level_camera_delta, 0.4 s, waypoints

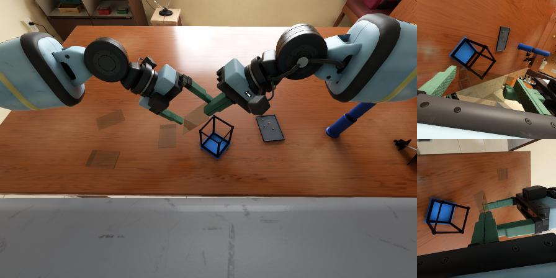R 3 314 264, -70 71 0, -71 -70 0, 0. L -43 345 287, 71 71 -1, 71 -71 0, 110. Base. Head 0 60. Camera 1283, 0 87 50, 100 0 0

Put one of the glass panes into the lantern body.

R500500500 L491491501500500500500 B500500500 E499499
